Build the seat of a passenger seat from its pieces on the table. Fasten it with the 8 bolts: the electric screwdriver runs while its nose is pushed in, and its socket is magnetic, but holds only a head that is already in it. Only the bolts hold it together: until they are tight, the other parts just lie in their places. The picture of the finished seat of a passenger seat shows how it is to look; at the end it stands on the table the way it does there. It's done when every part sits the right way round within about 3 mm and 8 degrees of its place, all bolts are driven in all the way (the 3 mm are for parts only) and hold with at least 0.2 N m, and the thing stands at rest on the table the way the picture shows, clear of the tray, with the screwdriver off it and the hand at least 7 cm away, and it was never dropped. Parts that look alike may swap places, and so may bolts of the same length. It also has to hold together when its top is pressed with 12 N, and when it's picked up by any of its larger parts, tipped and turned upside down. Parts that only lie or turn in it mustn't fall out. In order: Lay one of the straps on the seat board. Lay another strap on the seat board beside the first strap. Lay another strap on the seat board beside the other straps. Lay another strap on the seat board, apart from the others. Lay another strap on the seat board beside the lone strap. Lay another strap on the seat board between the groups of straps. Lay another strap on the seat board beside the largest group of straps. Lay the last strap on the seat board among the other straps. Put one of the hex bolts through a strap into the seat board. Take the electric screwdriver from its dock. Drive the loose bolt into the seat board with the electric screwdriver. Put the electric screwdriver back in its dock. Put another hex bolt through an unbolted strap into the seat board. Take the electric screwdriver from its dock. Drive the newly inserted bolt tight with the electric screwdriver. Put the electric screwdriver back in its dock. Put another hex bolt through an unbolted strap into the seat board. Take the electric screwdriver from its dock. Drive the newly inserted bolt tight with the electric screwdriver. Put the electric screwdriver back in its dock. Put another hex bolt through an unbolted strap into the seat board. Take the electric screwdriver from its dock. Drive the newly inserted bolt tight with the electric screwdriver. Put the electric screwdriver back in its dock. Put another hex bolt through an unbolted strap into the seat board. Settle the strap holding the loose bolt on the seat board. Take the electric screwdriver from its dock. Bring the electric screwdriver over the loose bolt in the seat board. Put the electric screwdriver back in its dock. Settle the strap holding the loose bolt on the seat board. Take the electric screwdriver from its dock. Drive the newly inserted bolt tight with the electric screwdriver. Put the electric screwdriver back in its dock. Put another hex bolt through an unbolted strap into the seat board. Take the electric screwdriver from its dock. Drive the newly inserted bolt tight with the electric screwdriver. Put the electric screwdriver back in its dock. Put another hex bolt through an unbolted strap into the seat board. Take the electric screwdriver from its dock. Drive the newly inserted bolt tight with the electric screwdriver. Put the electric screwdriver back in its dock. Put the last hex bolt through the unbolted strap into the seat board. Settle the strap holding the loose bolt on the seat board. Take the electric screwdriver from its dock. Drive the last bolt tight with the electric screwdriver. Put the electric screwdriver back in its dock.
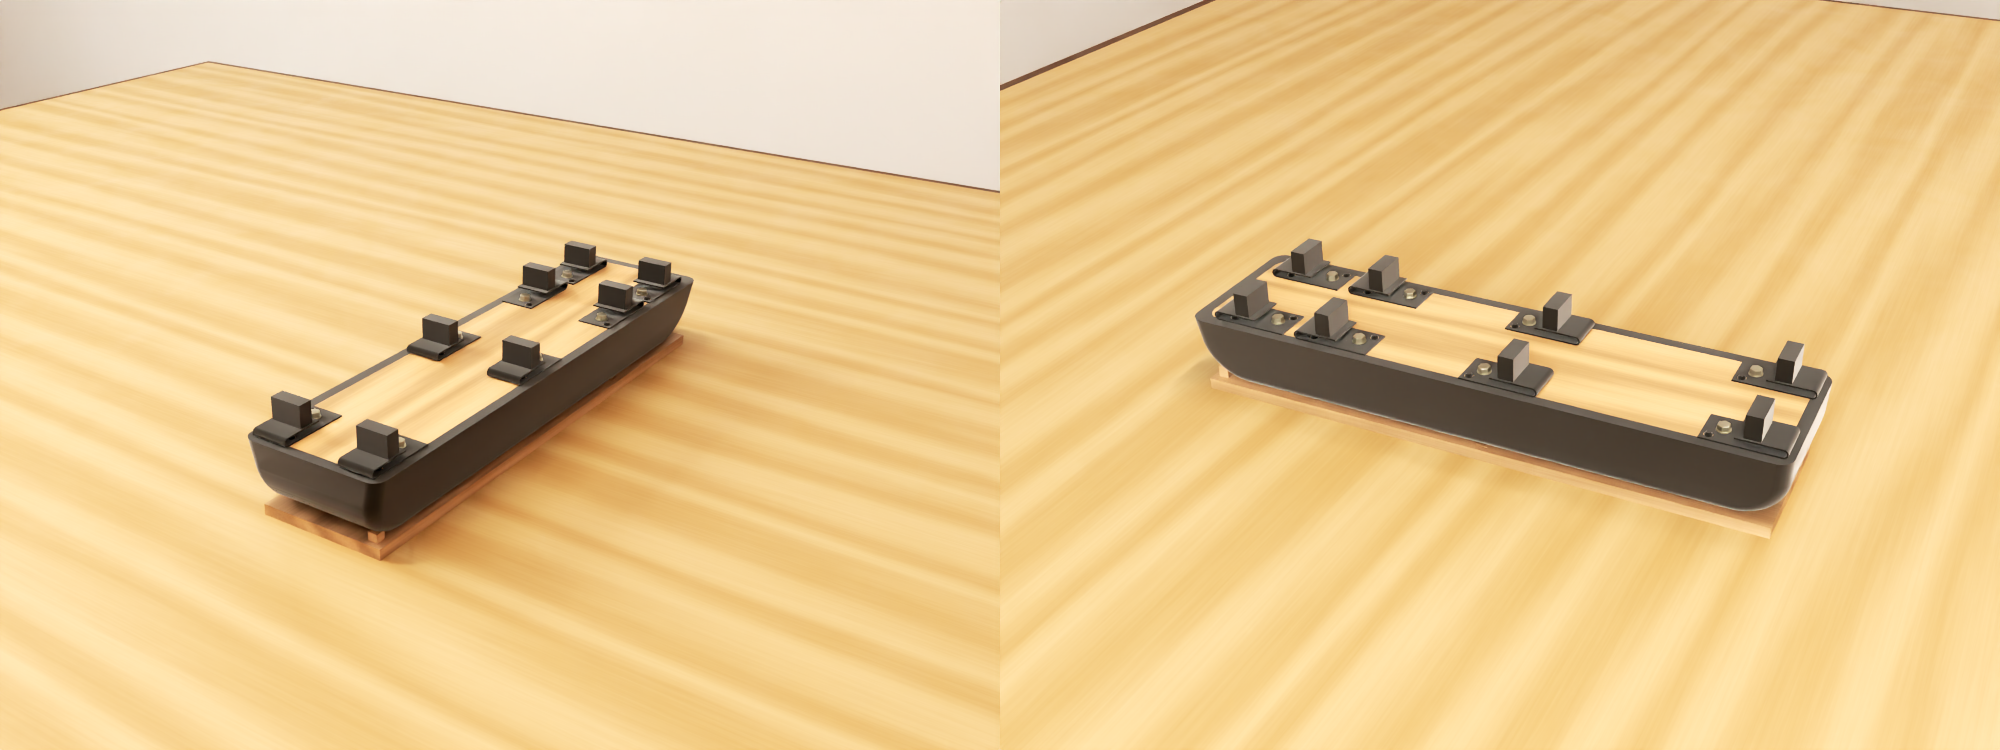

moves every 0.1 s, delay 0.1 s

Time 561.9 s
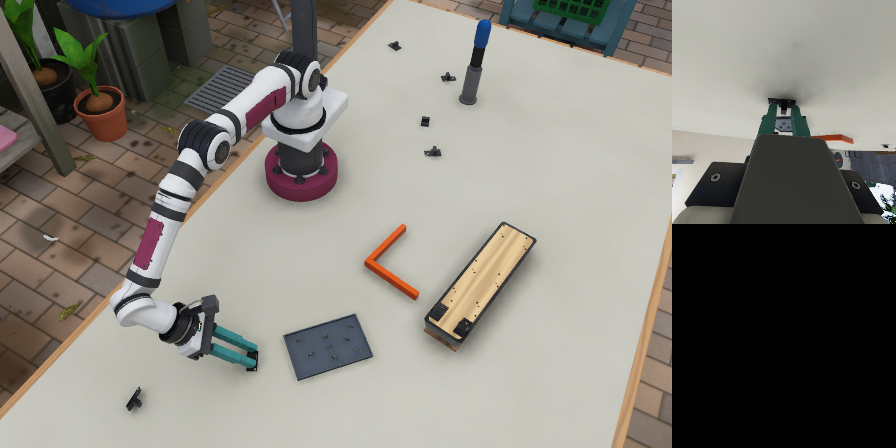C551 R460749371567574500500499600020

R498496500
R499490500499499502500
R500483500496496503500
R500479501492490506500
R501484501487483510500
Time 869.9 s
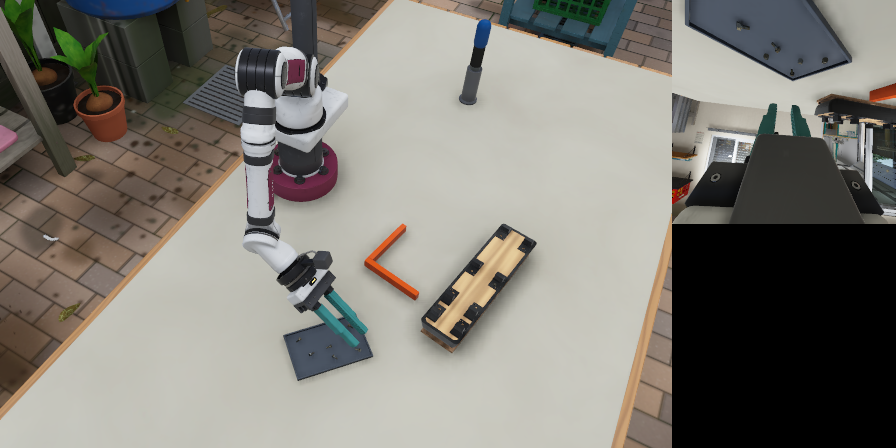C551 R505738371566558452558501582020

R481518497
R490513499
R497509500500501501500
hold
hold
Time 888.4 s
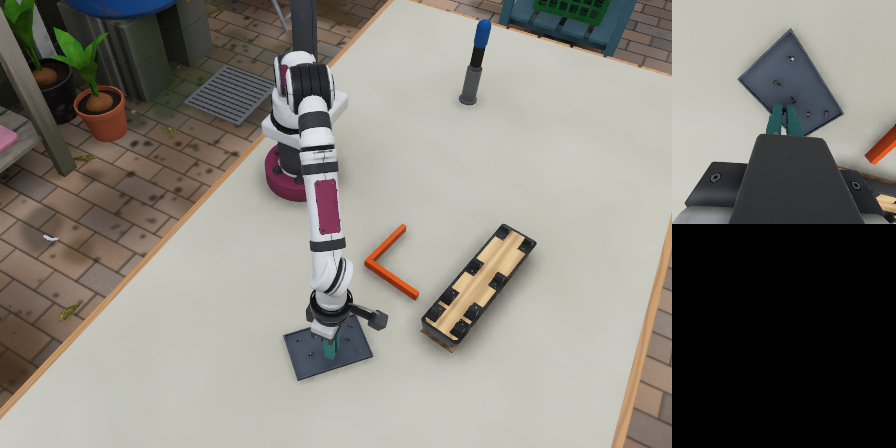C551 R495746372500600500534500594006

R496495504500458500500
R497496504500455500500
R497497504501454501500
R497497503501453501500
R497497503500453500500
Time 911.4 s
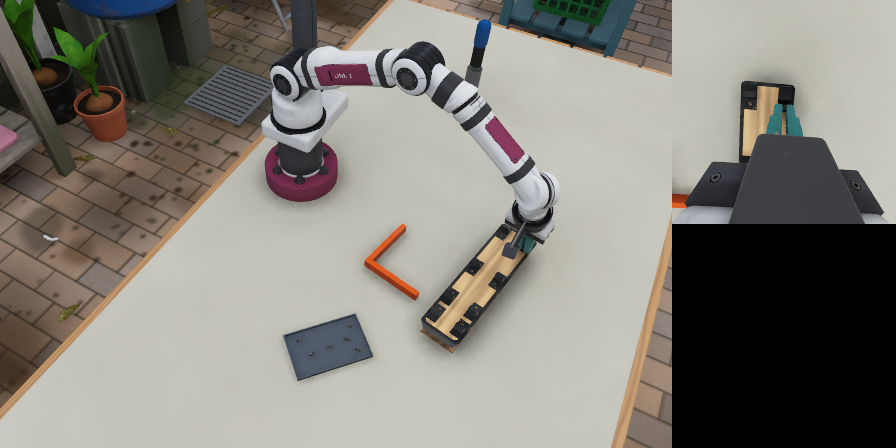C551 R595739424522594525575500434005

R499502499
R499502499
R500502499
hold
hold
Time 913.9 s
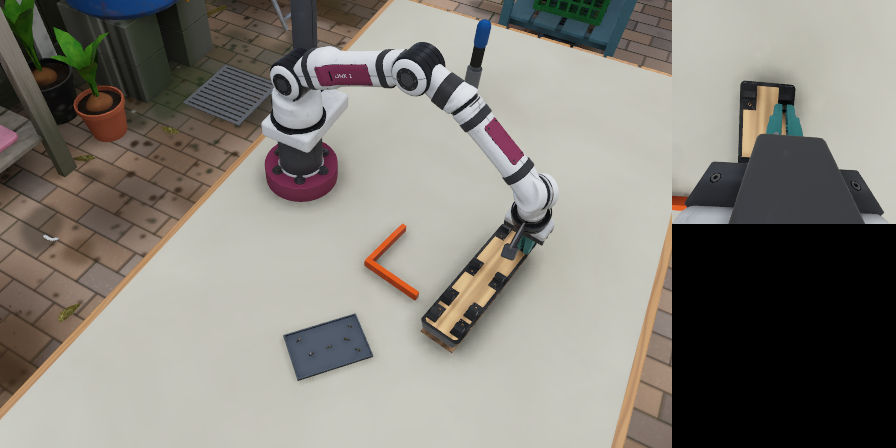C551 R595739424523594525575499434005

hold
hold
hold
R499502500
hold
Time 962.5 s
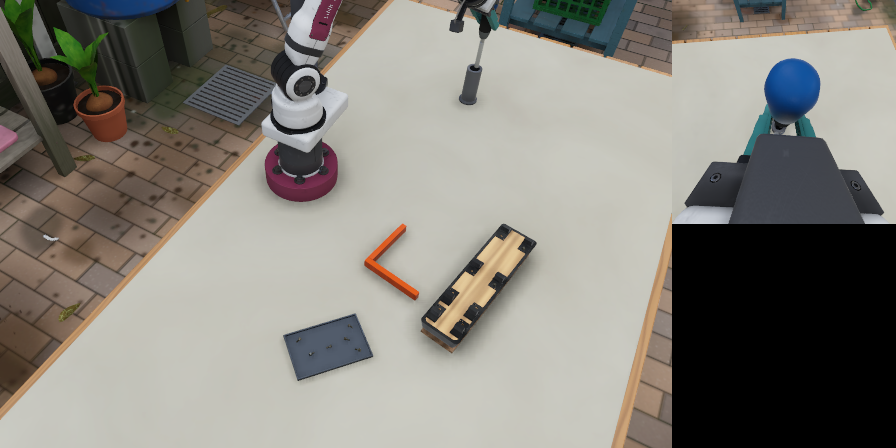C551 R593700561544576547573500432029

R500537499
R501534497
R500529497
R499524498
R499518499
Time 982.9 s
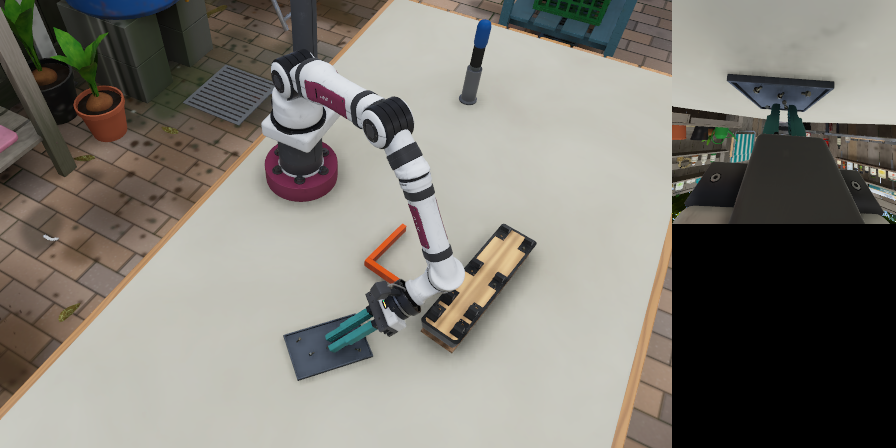C551 R495748375421558478527500404011

R500503500
hold
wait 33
R500500500500500500497
R500500500500500500508
hold
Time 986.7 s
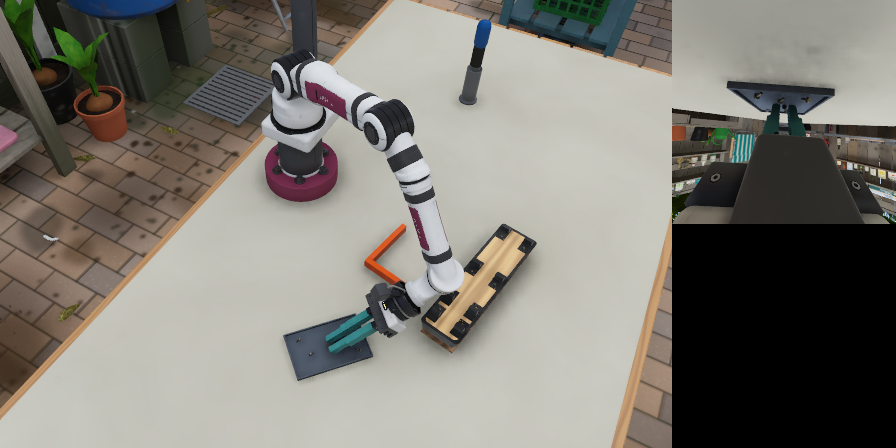C551 R495749375421558478527500404006

R500500500500500500497
R500500500500500500497
hold
hold
hold
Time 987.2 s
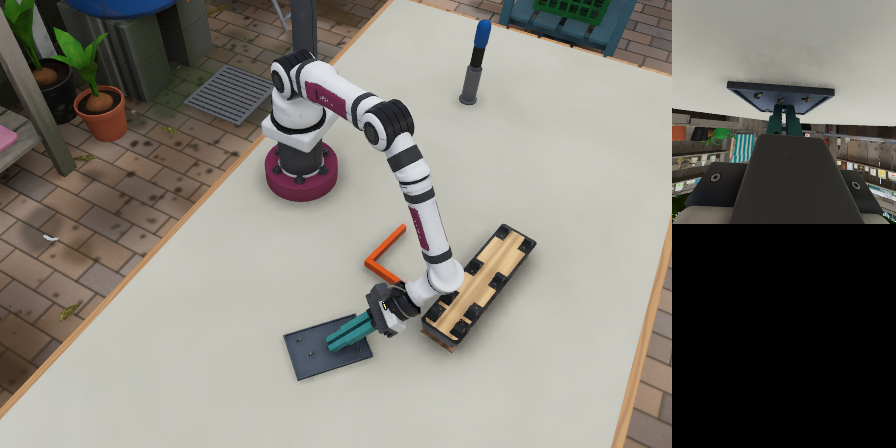C551 R495749375422558478527500404005

hold
R500500500500500500508
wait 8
R500499500500500500505
R501494501
R506488503500499498500
R521482508502497493500
R534480515504494488500
R540481519506491482500
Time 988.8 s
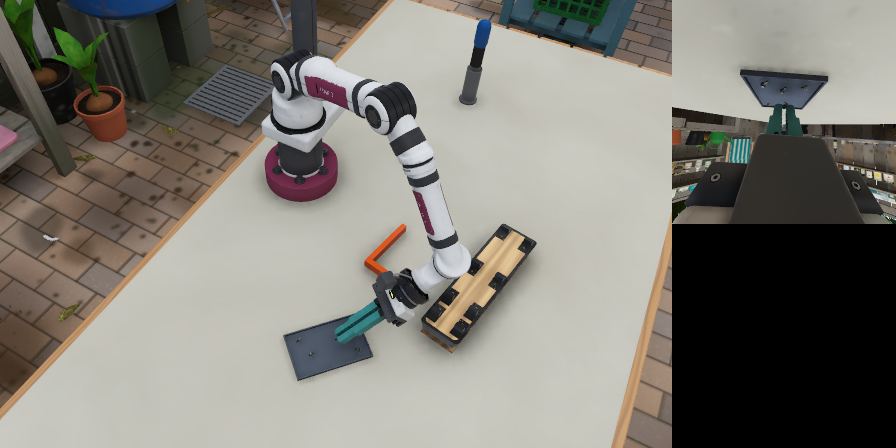C551 R506741380432568474534498406005

R543483521508489478500
R544485522510489476500
R544486522511489475500
R545488522513488475500
R546489523515488476500
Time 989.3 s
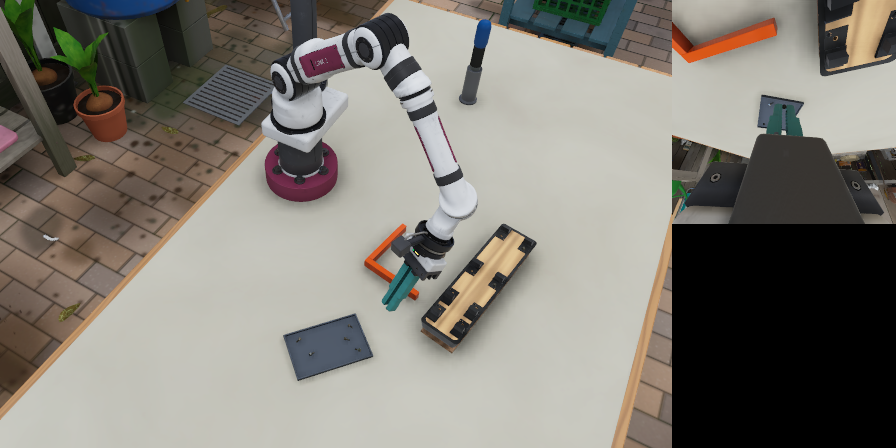C551 R527734391469592478551496414005

R546491523517487477500
R545492522518487478500
R544495522519488478500
R543498523519488479500
R542502522518489482500
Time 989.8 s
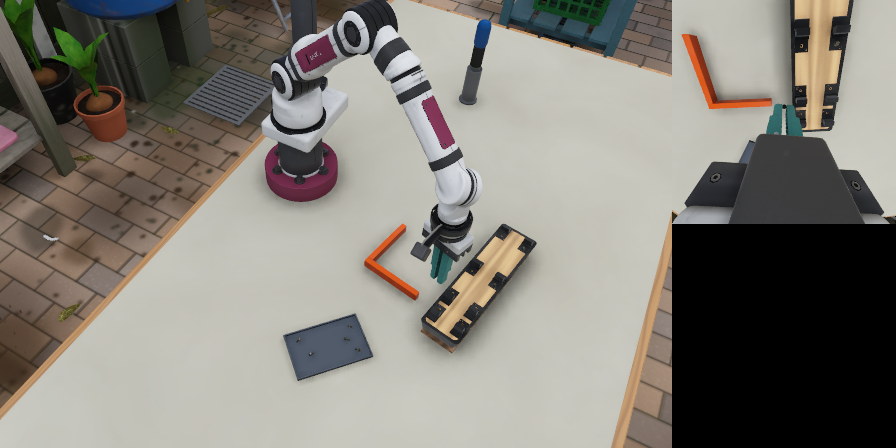C551 R552730403509599507568498427005

R538506520516491486500
R528511515511494491500
R518514510505497494500
R510513505502499497500
R504509503
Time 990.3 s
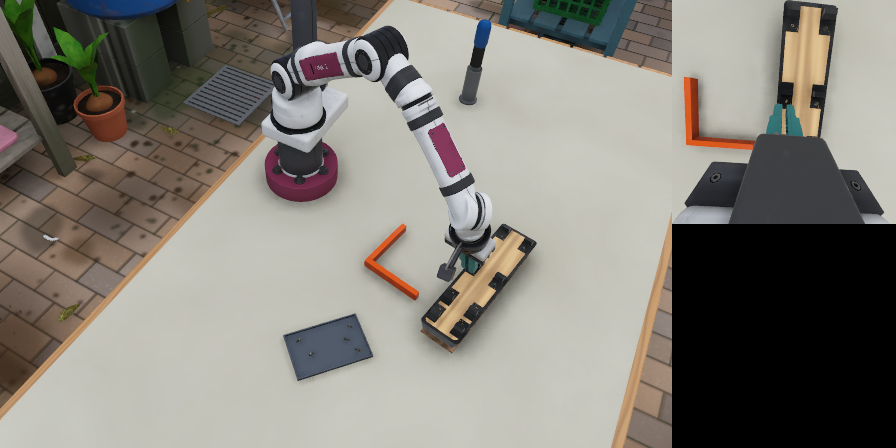C551 R565736410522594525575500434005

hold
hold
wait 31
R501501500
R503503500
R502503500
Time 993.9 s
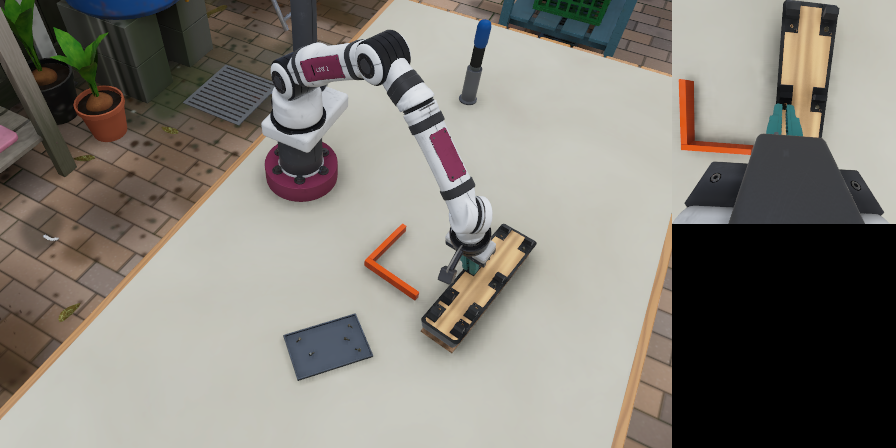C551 R565737410522594525575500434005

R501503500
hold
R500502501
R500502500
R499502499
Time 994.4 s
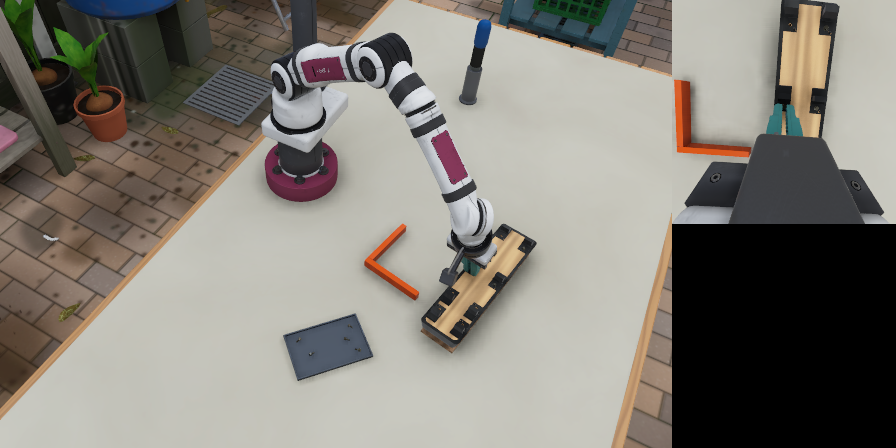C551 R566739410522594525575500434005

R499502499
R499502499
hold
R500501500500500500505
hold
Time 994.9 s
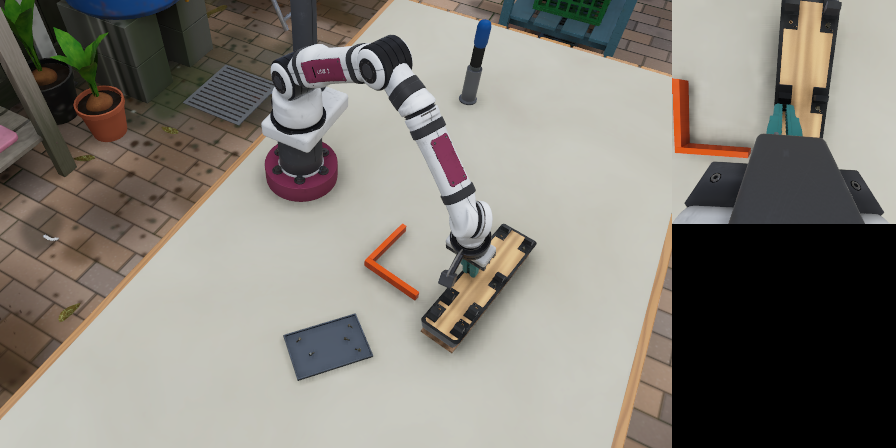C551 R566739410523594525575500434005

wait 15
R501501501
hold
R501502501
R502502501
hold
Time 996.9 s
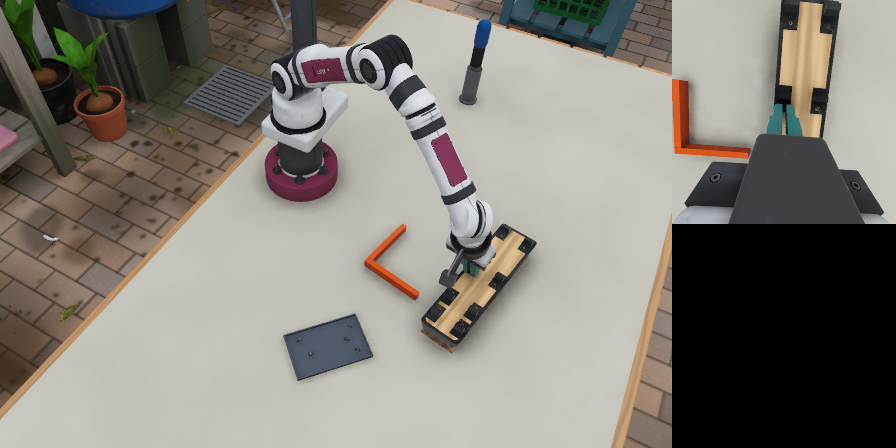C551 R566739410523594525575500434005

hold
hold
R501502501
R500502501
R499502501
R498502501
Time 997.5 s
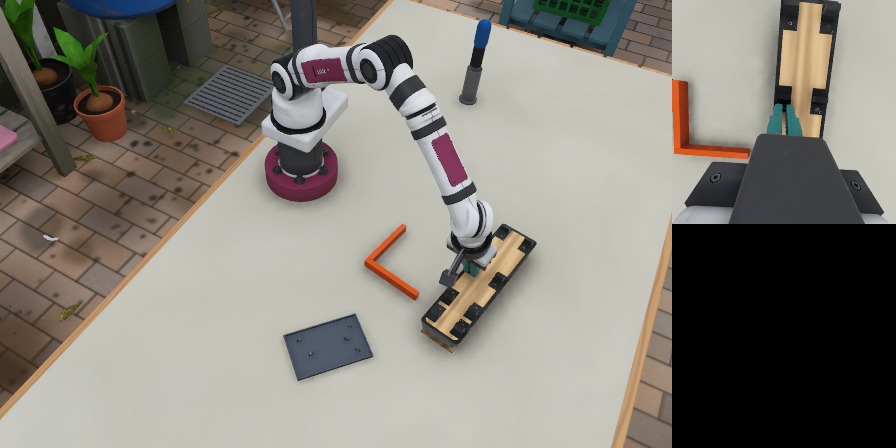C551 R566739410523594525575499434005

hold
R498501500
hold
R499501500
R500502501
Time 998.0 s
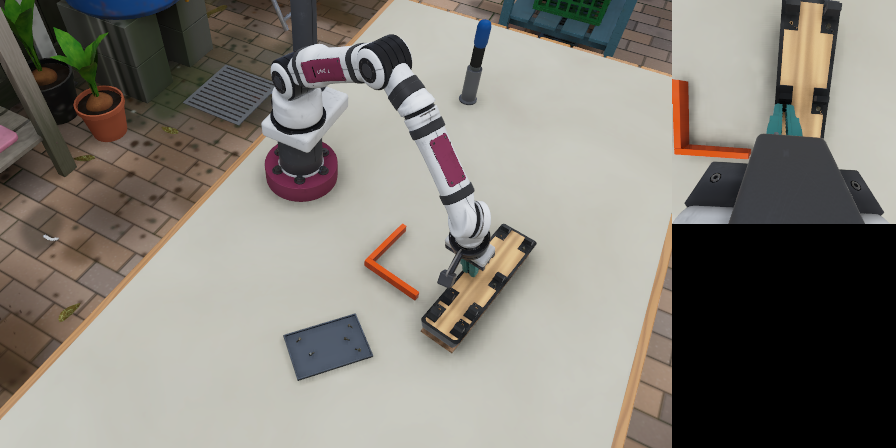C551 R566740410523594525575499434005

hold
R501501500
hold
hold
hold
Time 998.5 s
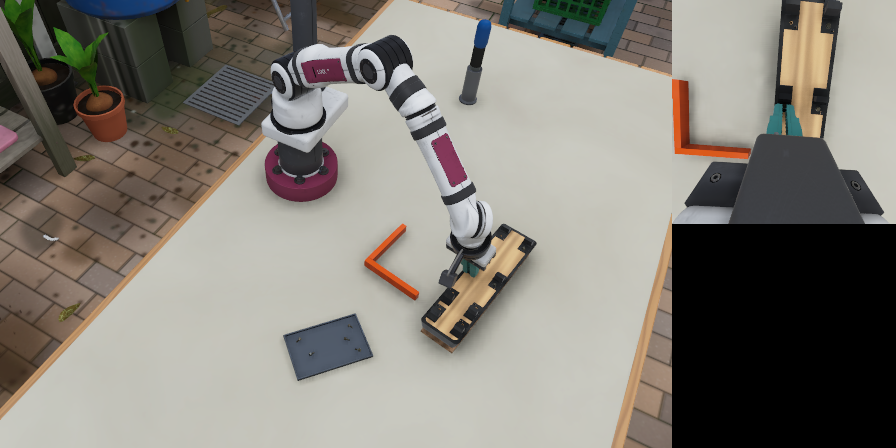C551 R566740410522594525575500434005

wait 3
R500501501500500500509
hold
R500501500
hold
R500501500500500500509
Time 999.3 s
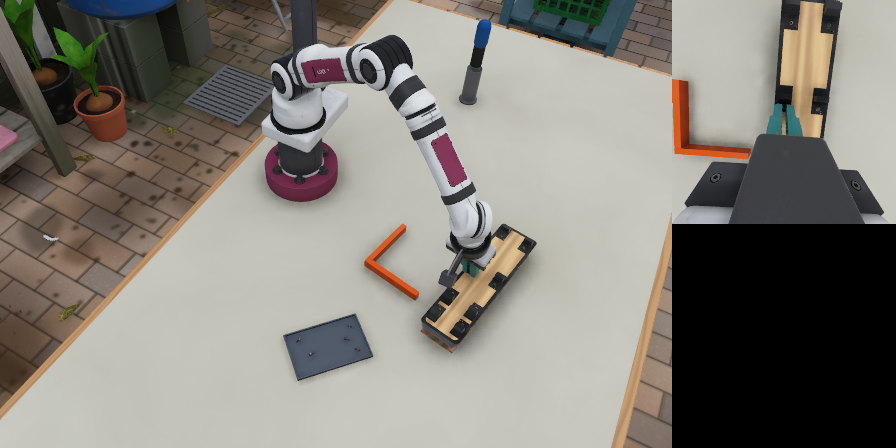C551 R566740410523594525575500434005

hold
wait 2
R500501500499500500514
R500501500500500500506
R500500500500500500497
hold
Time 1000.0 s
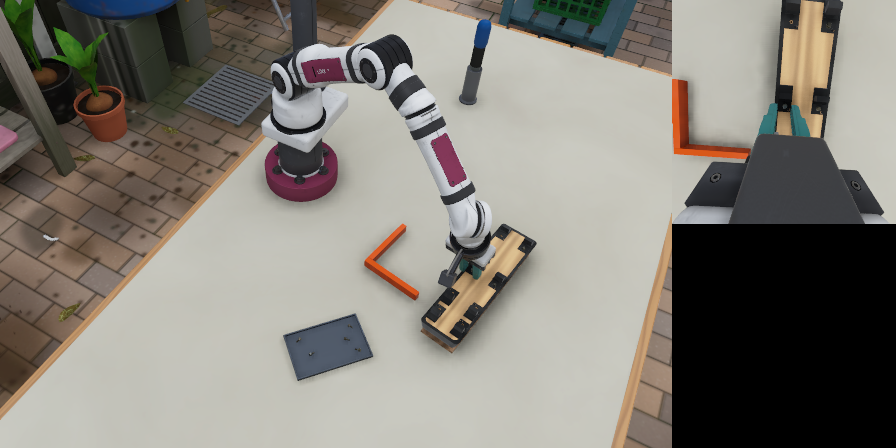C551 R566740410523594525575499434012

R500500500500500500497
R500500500500500500497
hold
R500499500
R500497500500500500497
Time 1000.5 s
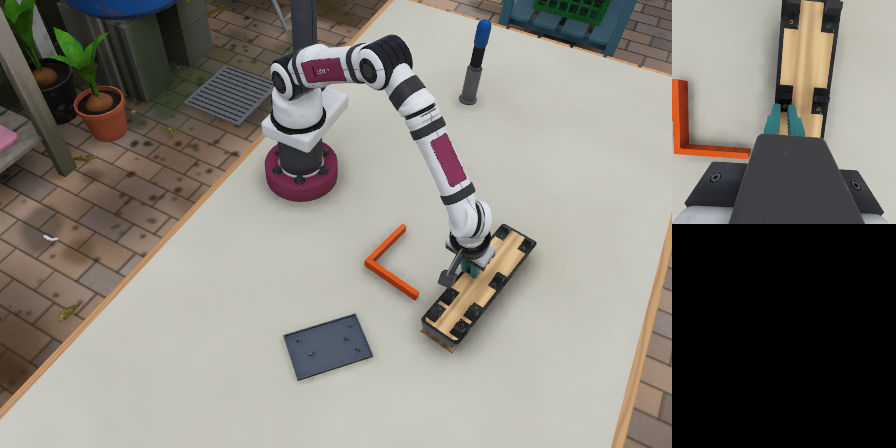C551 R566740410523594525575499434012

R499494500
R499491499500500500508
R499490499
R500492499
R500496499
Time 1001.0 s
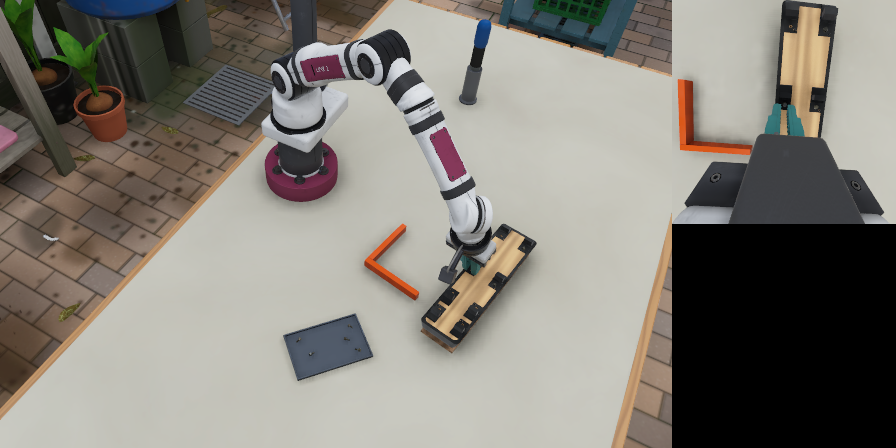C551 R565736410523594525575499434019

hold
hold
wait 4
R500499500
hold
R500500500
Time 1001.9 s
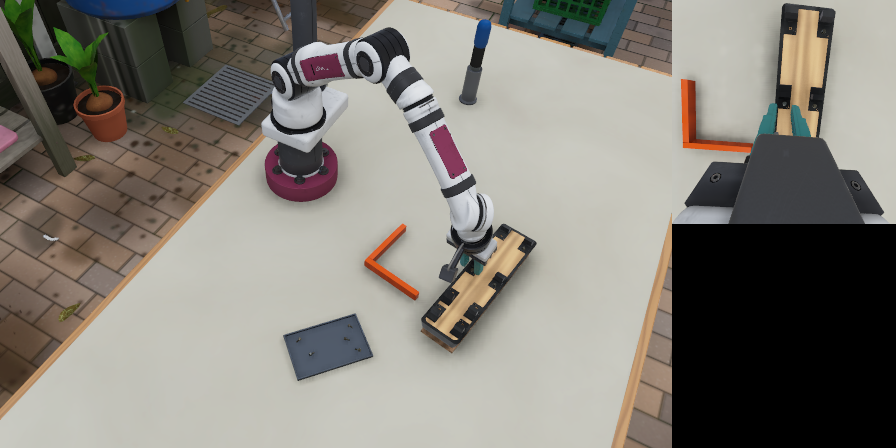C551 R565735410523594525575499434020

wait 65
R500499501500500500535
R500495504
R500490511
R501486527499500500500
R502485542
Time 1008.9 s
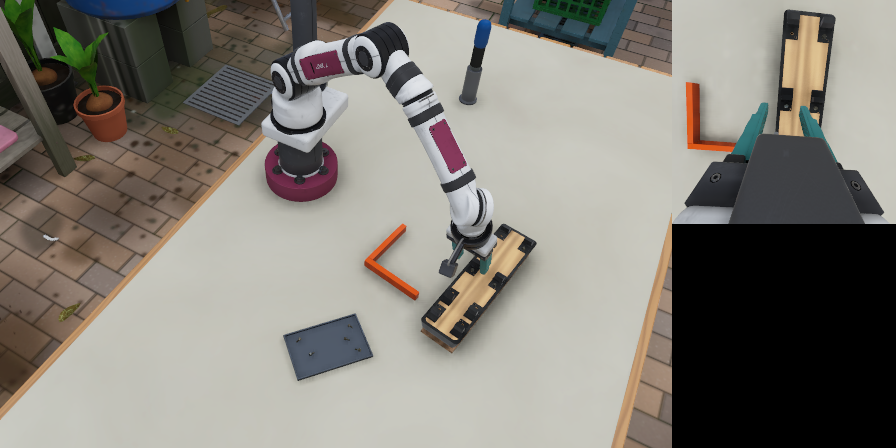C551 R566731416523594524575498434055

R504485548499500499500
R505486550499500498500
R505487551499501498500
R505487552499501498500
R504489552500500497500
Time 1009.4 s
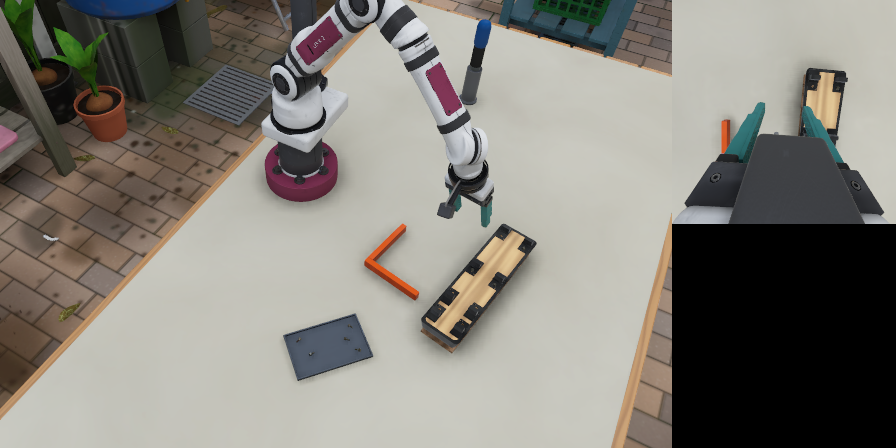C551 R568724443526595519574493433055

R504491551501500496500
R504492550502500496500
R503493551503500496500
R502494551504500496500
R502493550504500495500
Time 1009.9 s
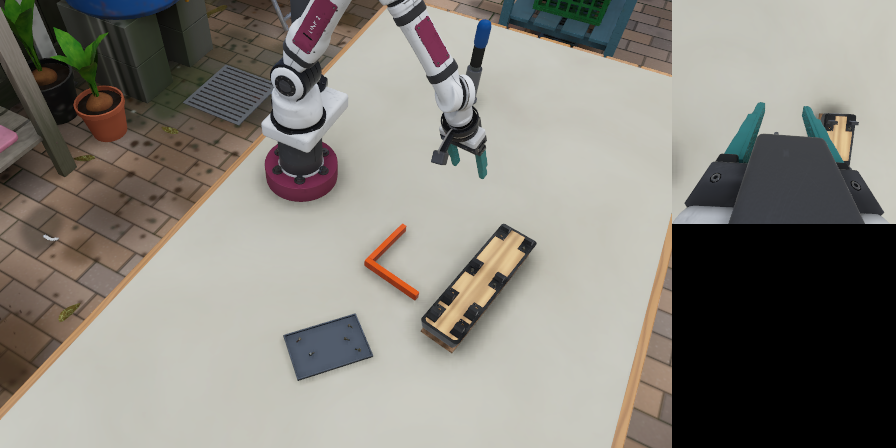C551 R570720468533592520572489432055

R503492552504500495500
R504493554505500496500
R506494554507499496500
R507494553507499496500
R507494552508499496500
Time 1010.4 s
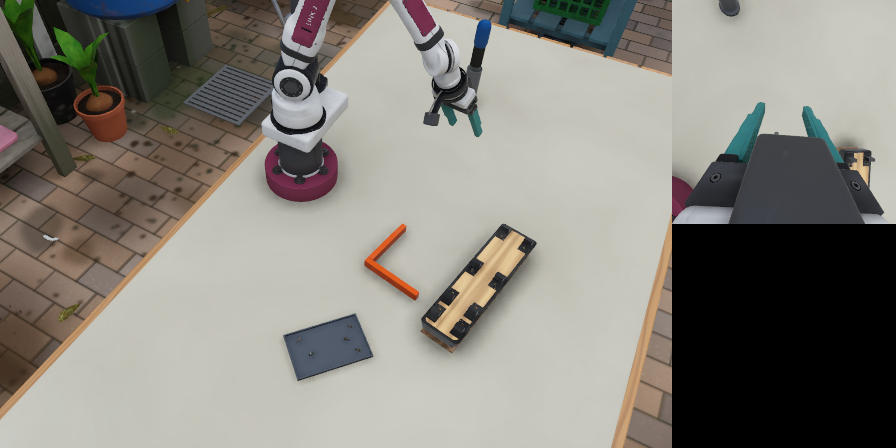C551 R573717496540588526571488431055

R506493552508499497500
R507492552508498497500
R509493552509498497500
R509497552509498498500
R508499552509498499500
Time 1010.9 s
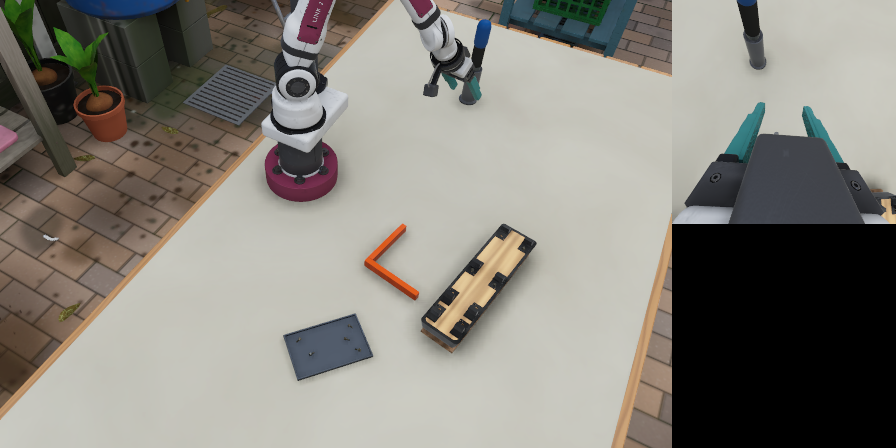C551 R577714525544581538572493431055

R510500551508498499500
R514500550507499499500
R517503548505499499500
R520508543
R520510533
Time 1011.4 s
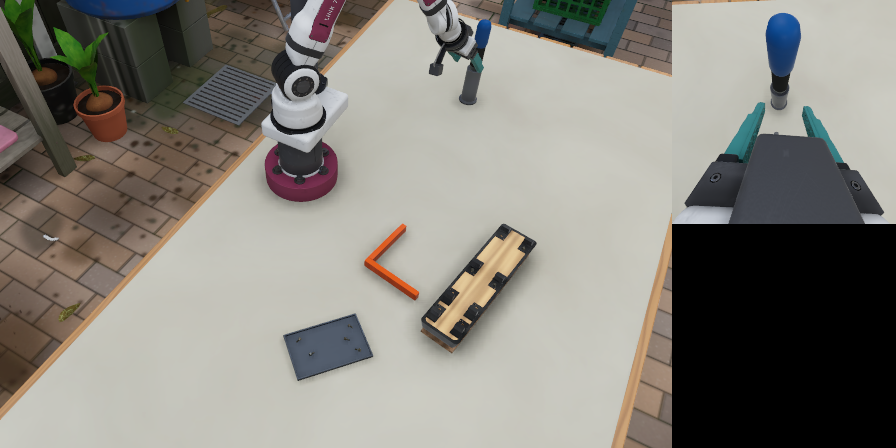C551 R585716551544577546573499432055

R519509522
R514506513
R509504508
R505501504
hold
